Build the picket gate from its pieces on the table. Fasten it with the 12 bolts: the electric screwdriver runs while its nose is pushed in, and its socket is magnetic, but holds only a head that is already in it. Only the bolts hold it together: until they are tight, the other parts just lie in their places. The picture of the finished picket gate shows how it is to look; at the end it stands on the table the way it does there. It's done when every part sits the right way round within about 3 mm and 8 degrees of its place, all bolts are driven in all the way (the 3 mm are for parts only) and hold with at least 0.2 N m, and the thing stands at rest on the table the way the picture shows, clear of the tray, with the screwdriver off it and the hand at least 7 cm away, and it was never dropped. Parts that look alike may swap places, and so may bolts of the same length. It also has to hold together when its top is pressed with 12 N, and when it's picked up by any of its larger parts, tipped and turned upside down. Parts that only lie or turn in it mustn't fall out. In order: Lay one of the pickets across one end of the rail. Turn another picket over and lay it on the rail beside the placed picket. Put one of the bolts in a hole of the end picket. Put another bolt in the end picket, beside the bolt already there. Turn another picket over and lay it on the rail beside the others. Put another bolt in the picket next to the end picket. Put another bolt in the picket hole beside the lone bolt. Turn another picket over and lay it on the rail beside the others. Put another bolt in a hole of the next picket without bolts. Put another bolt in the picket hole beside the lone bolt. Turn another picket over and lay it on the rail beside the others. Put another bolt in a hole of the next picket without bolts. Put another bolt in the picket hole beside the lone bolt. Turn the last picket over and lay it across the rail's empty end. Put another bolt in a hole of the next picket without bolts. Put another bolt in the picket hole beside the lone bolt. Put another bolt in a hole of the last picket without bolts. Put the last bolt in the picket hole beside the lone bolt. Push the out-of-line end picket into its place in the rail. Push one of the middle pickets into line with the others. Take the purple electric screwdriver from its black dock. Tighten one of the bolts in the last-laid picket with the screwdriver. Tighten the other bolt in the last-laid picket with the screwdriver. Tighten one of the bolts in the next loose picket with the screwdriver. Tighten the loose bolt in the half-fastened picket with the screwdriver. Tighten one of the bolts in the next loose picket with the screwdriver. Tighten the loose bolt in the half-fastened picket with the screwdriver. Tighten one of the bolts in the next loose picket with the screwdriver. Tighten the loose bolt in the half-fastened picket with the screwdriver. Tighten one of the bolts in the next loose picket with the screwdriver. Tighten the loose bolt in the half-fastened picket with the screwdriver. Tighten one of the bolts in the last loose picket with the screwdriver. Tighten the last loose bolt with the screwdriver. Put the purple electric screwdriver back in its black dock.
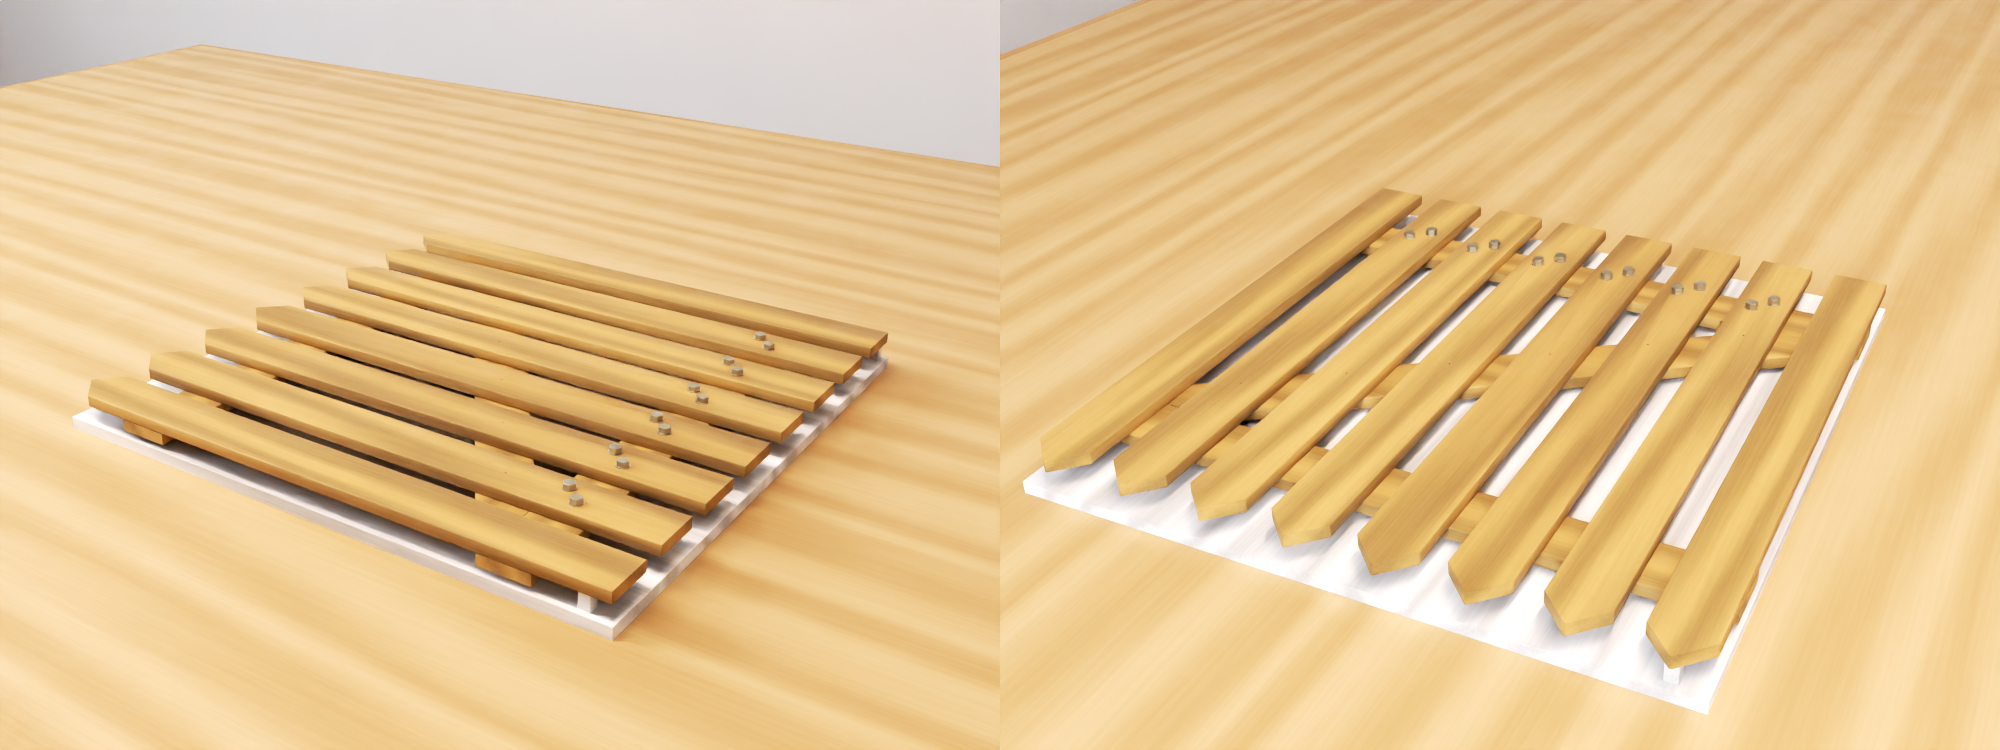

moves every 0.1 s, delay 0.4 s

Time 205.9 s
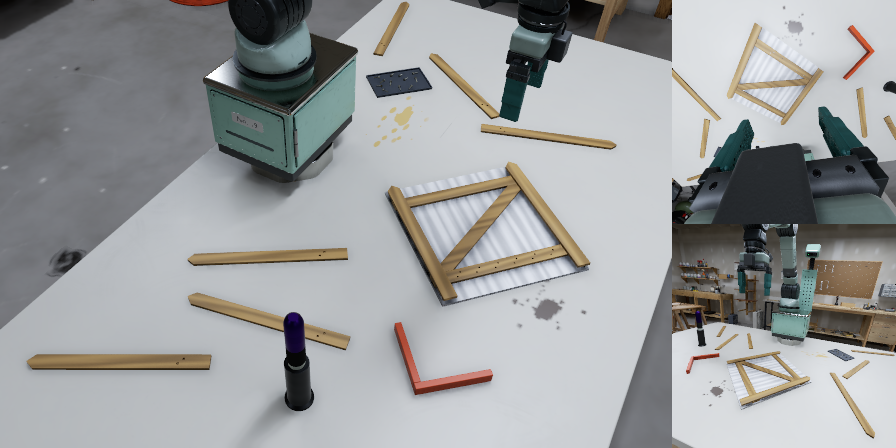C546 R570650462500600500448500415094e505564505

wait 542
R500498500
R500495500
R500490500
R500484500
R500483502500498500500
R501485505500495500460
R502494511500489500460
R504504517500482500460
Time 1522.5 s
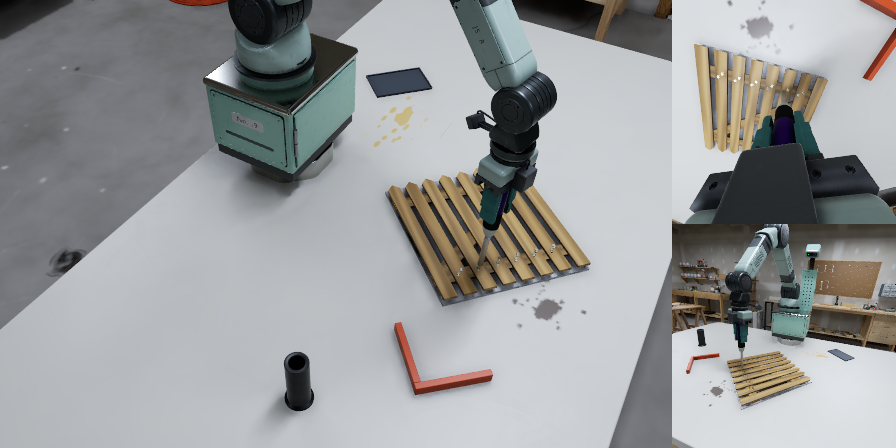C546 R566699449500600500425500434029e523584489

hold
hold
R501505501
hold
hold
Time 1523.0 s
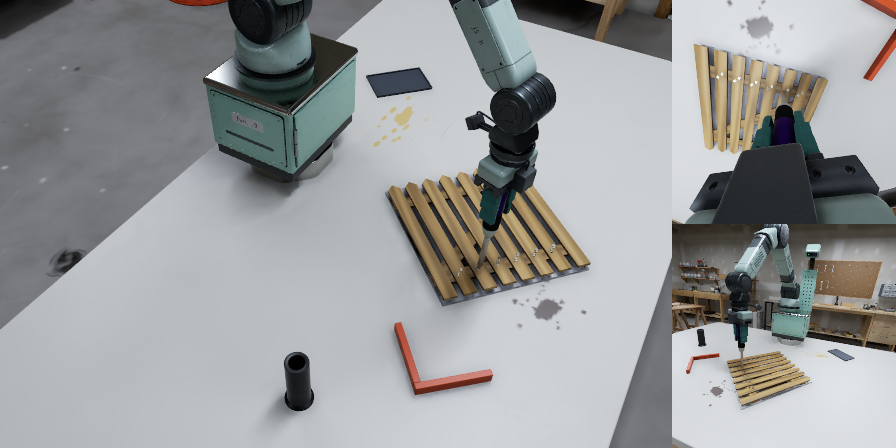C546 R566700449500600500425500434029e523584488

R500505500
hold
hold
hold
hold
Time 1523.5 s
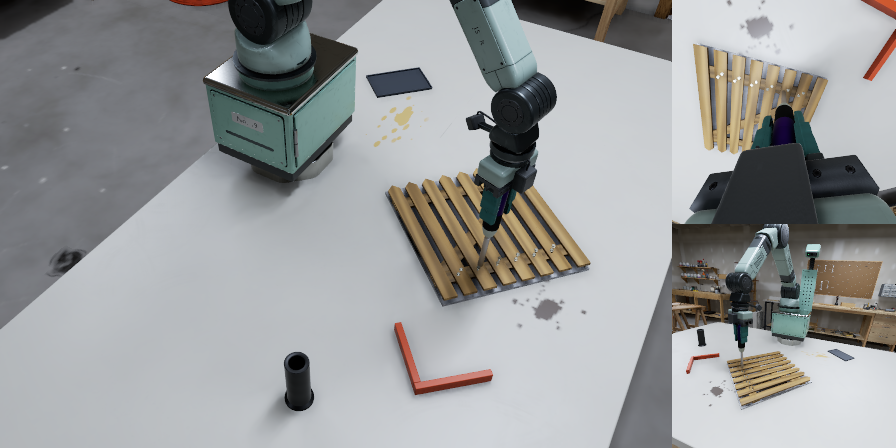C546 R566700449499600500425500434029e524584489

hold
R500505500
hold
hold
hold
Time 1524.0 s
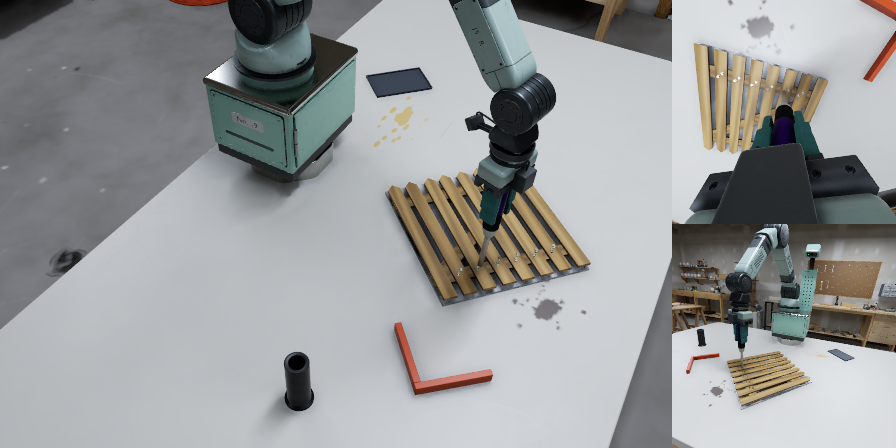C546 R566700449500600500425500434029e523584488

hold
hold
hold
hold
hold
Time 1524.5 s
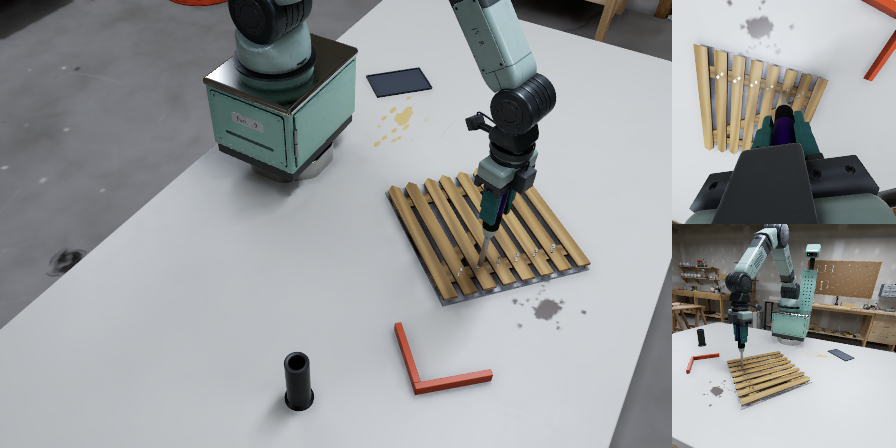C546 R566700449500600500425500434029e523584488

hold
hold
hold
hold
hold
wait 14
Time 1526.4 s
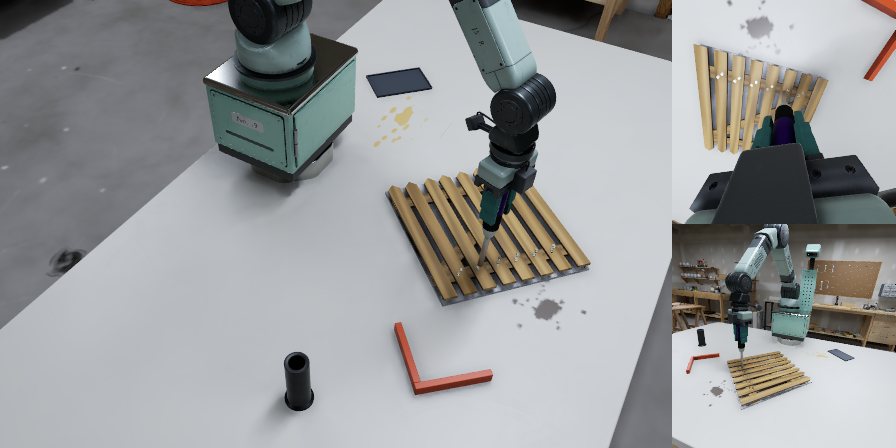C546 R566700449500600500425500434029e523584488

hold
hold
hold
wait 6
R500504501
R500502501
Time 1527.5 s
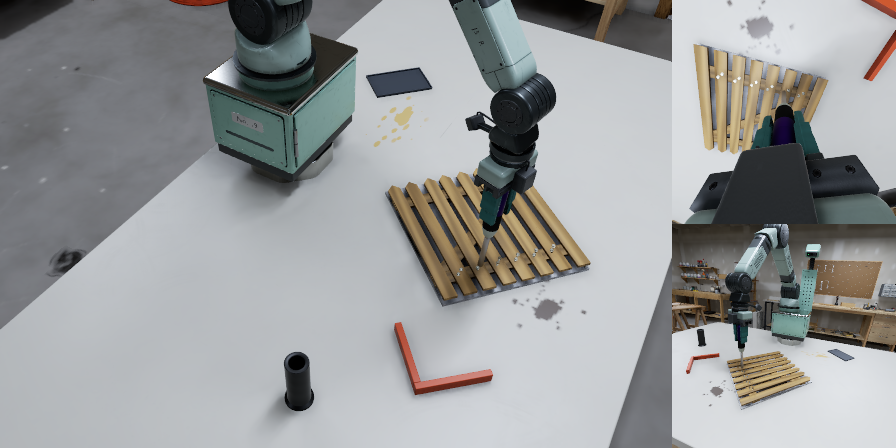C546 R566700449500600500425500434029e523584488

R500500501
hold
R500497501
R501489501
R499487498
R497491494
R495498492
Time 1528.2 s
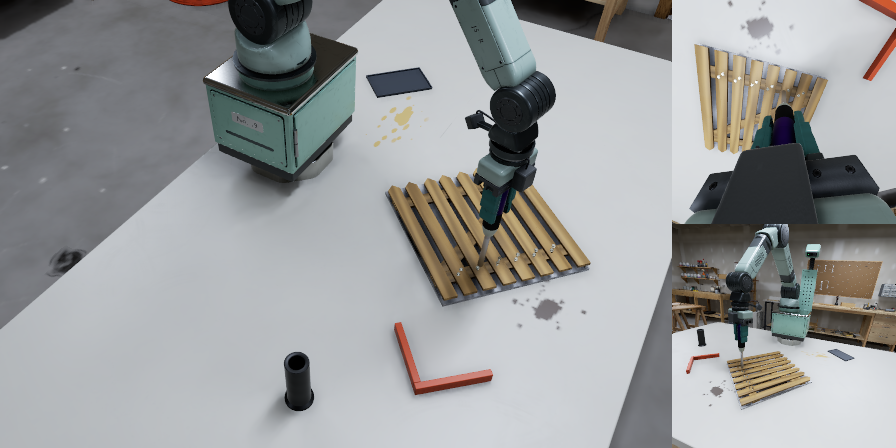C546 R566699449500600500425500434029e523583489

R496502494
R498502497
hold
hold
hold
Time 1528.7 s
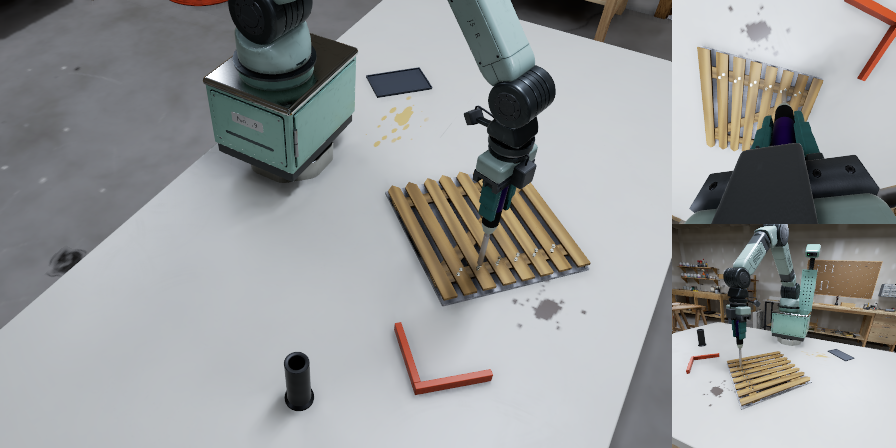C546 R564696447501600500425501434029e521582488

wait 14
R500499499
R499500498501500501500
hold
hold
hold
hold
hold
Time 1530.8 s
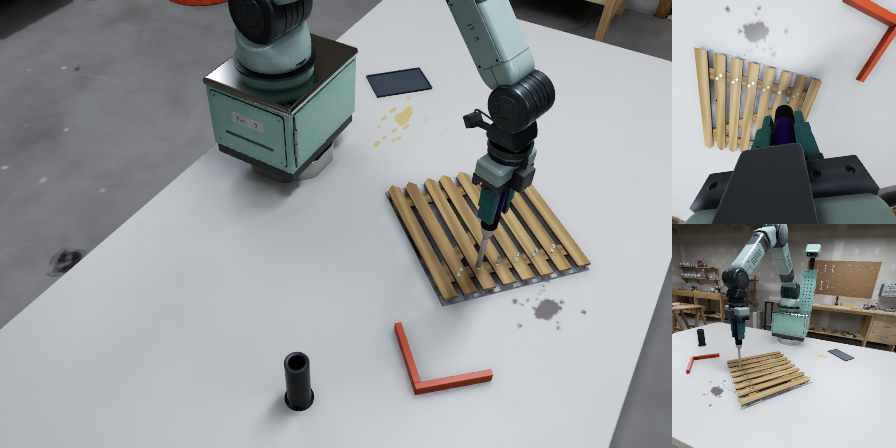C546 R564697446500600501425500434029e521582488

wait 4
R500500499
R500501499
R500503500
R500504500
R500505501
hold
hold
R499502500
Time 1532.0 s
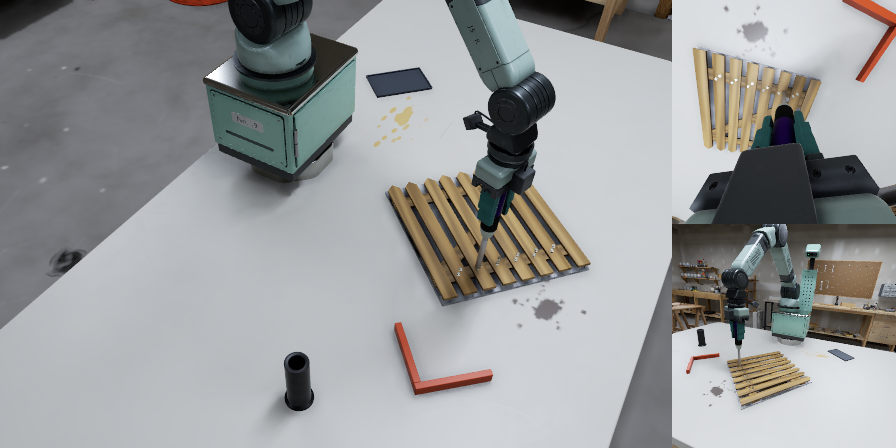C546 R564697446500600501425500434029e522583487

hold
R499503500
hold
R500503500
R500503500
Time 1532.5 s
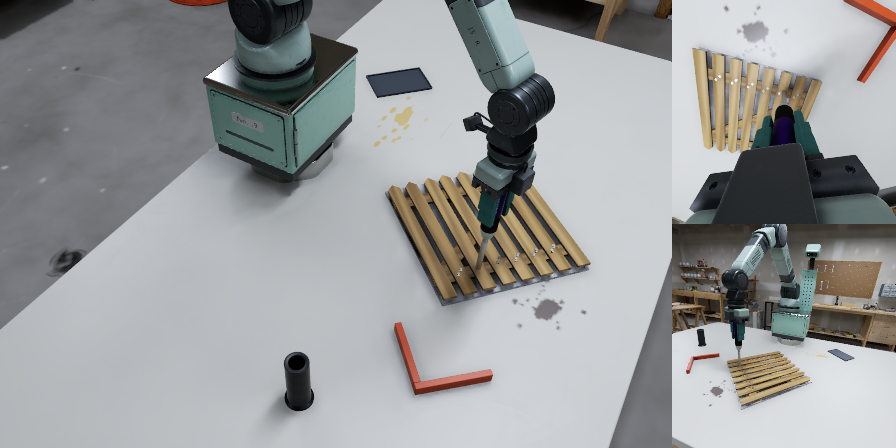C546 R564698446500600501425501434029e522583487

hold
R500503500
hold
R500503500
hold
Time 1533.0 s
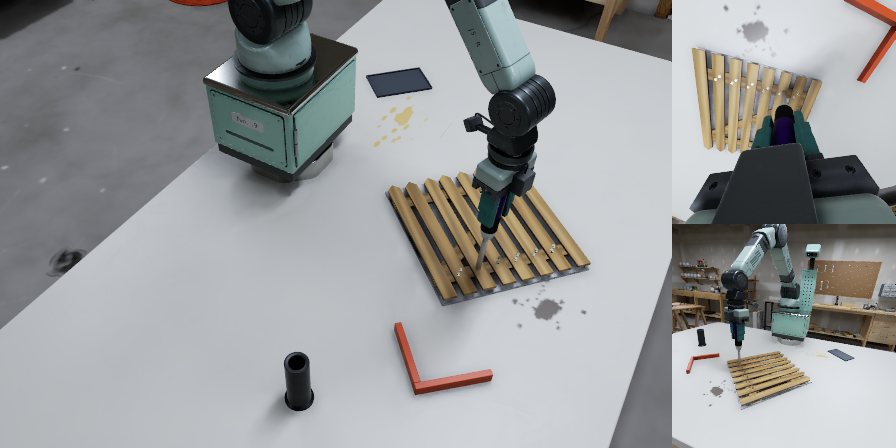C546 R564698446500600501425501434029e522584487

hold
R500504500
hold
R500503500
hold
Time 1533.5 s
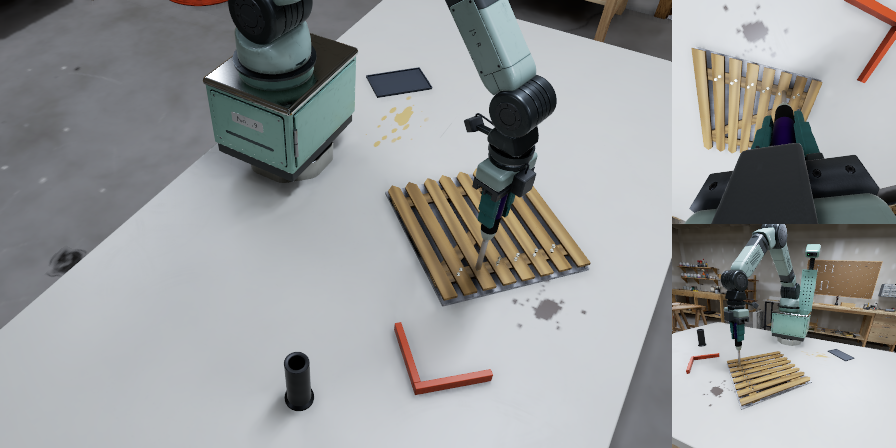C546 R564698445499600501425500434029e522584487

hold
hold
hold
hold
hold
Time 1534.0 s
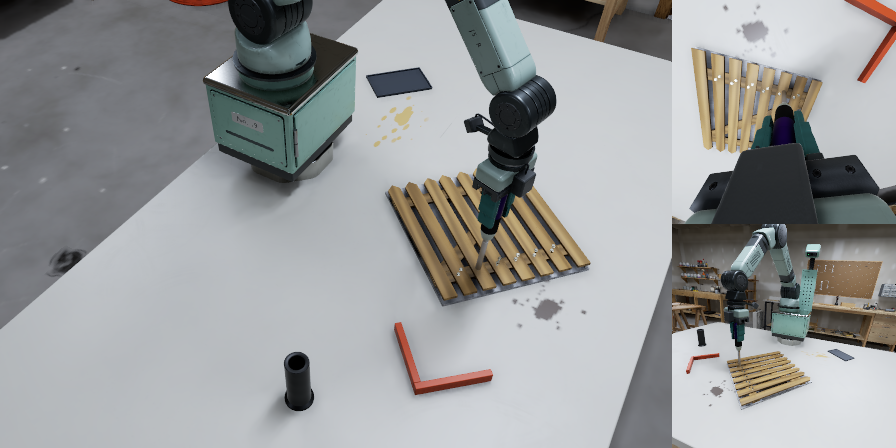C546 R564698445499600501425500434029e522584487

hold
hold
hold
hold
hold
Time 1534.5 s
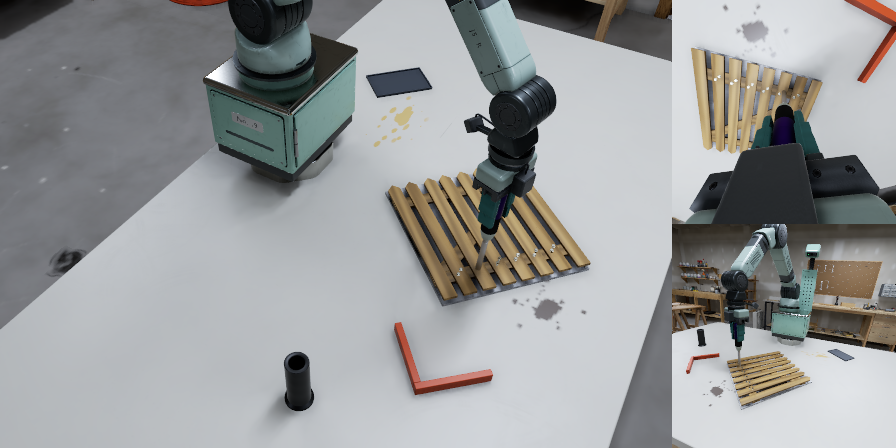C546 R564698445499600501425500434029e522584487

R500503500
R500504500
R500505500
hold
R500504500
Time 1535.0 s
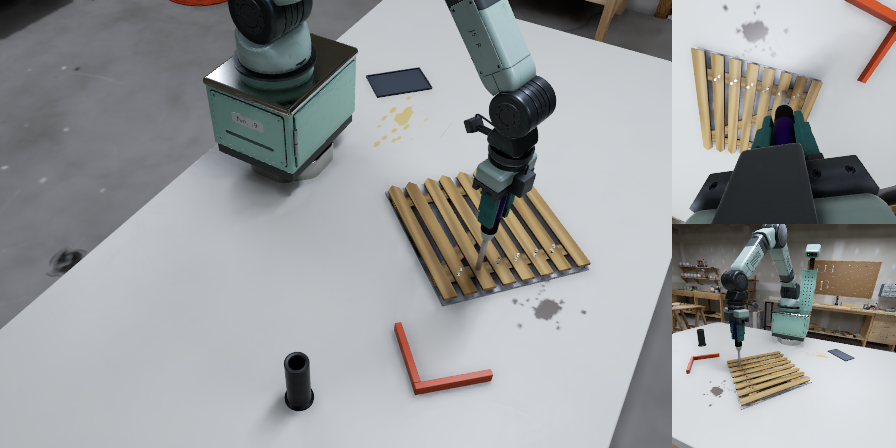C546 R564698445499600501425500434029e522584487

R499505501
R499505500
hold
R500505500
hold
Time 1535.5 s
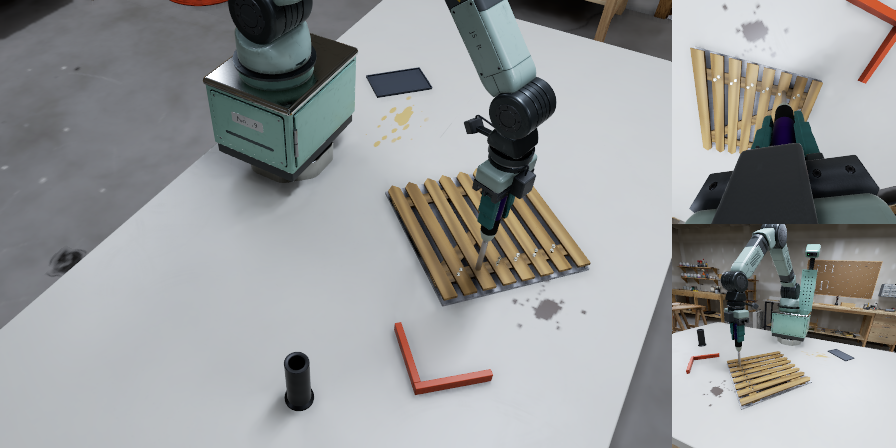C546 R564699446500600501425500434029e522584486

hold
R499505500
R499506500
hold
hold
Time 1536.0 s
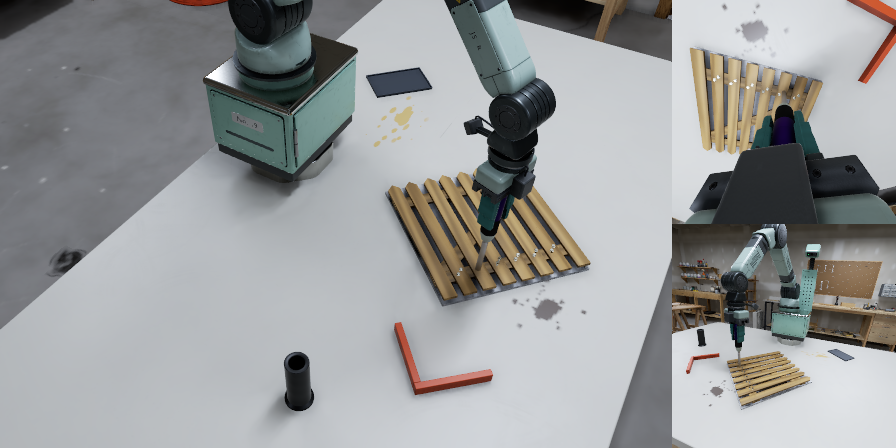C546 R564699445499600501425500434029e523585486

hold
hold
hold
hold
hold
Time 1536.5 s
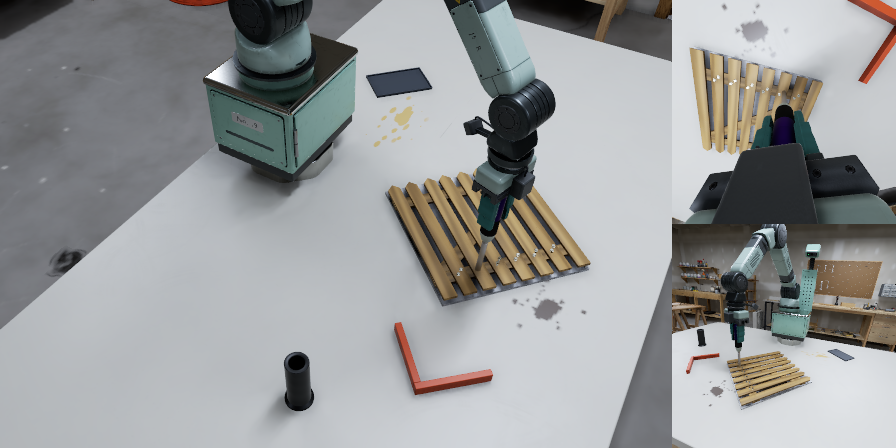C546 R564700445499600501425501434029e522585486

R500506500
hold
hold
hold
hold
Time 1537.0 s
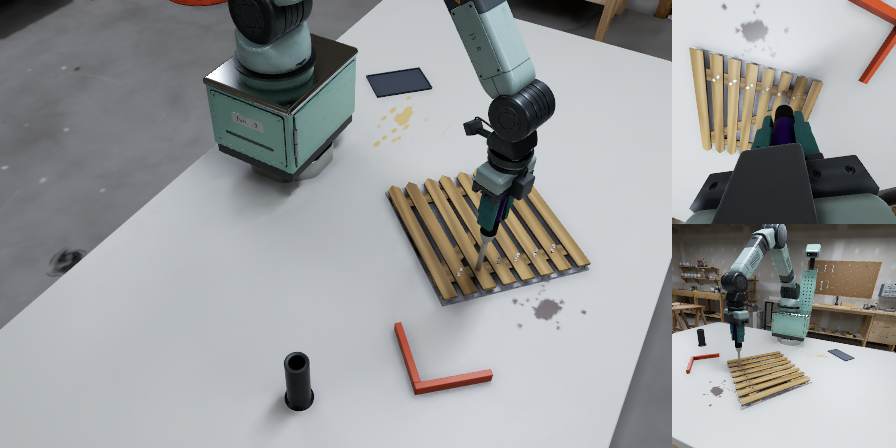C546 R564700445499600502425501434029e523585486

hold
hold
hold
hold
hold
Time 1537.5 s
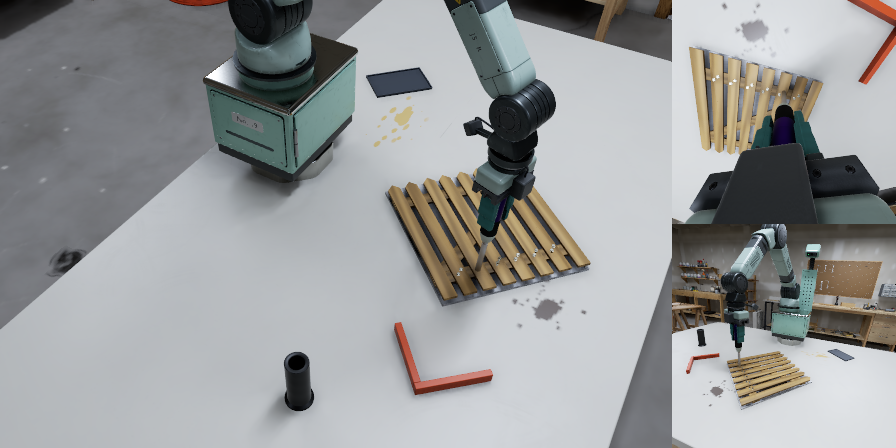C546 R564700445499600501425500434029e523585486

hold
hold
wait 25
R500504501
R500502501
R500501501
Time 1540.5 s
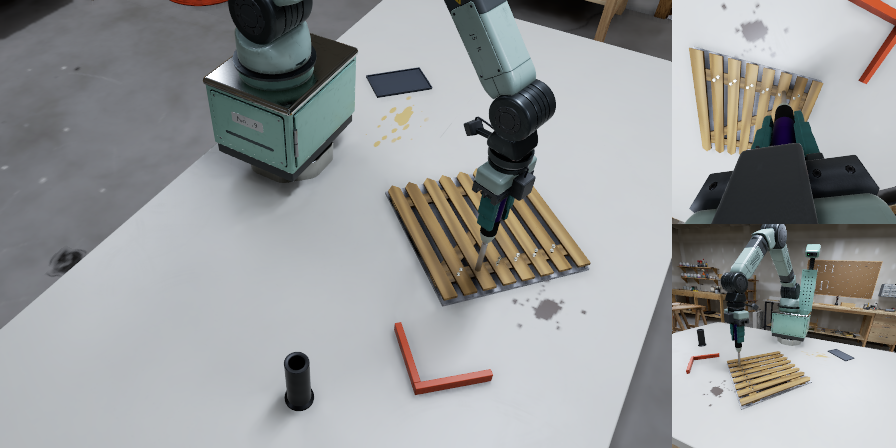C546 R564700445499600501425500434029e523585486

hold
R500497501
R500488501
R503487502
R507491504
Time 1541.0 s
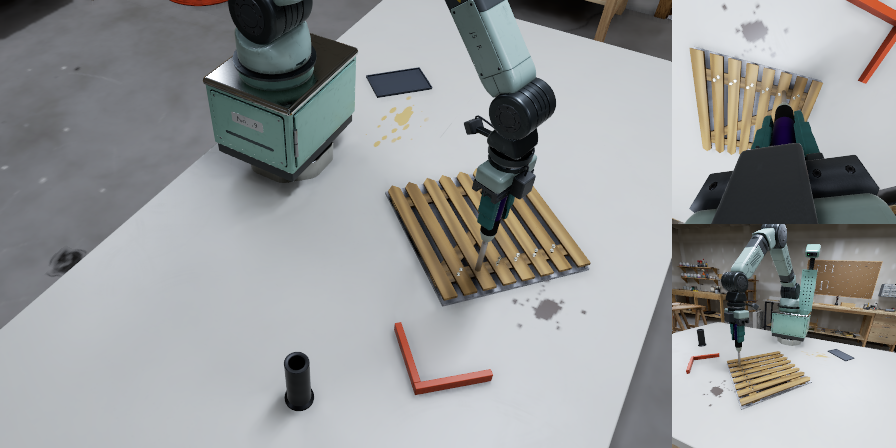C546 R564699446499600501425500434029e523585486

R513497508
R520498511
R521499511499500499500
R519501510
R512502507
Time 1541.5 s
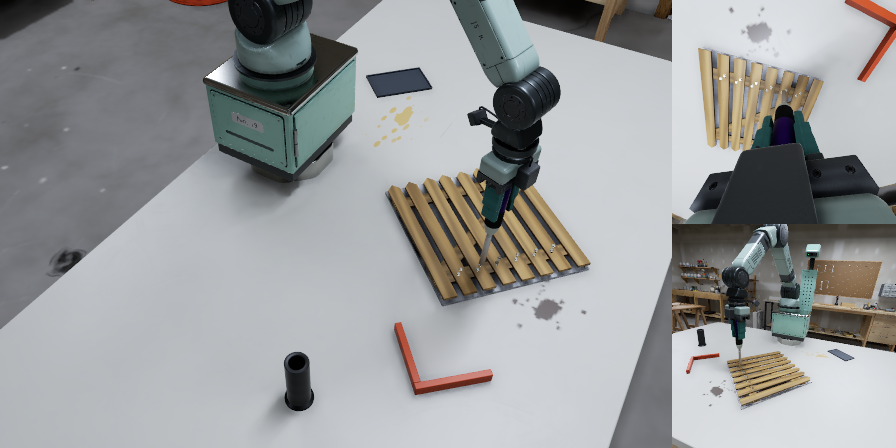C546 R567695447500600501425500434029e523583489

R506502503
R502501500
hold
hold
hold
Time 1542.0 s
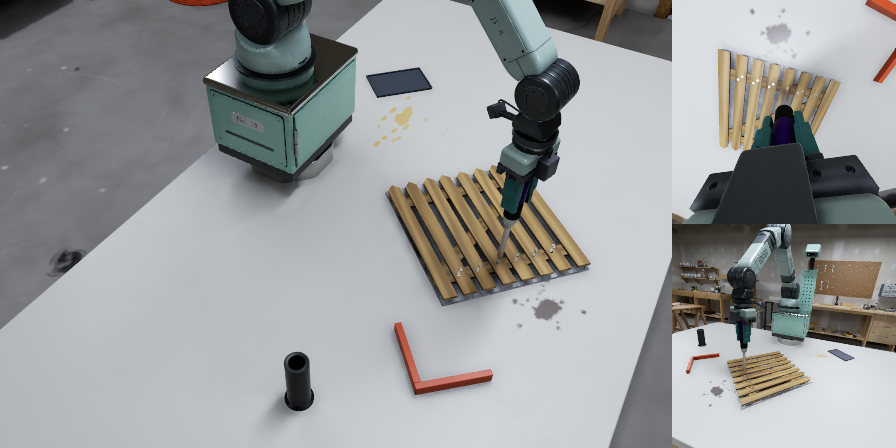C546 R575696452500600500425500434029e526585491

hold
hold
hold
hold
hold
